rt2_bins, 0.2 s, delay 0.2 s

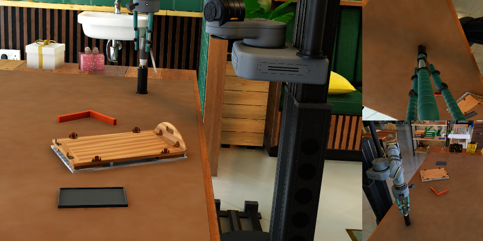R 475 -328 181, 2 -3 -100, -99 -10 -2, 37. Base. Camera 314 1855 528, 0 -96 -28, -100 -2 6

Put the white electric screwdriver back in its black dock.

0 128 128 128 128 128 128 216 128 128 128
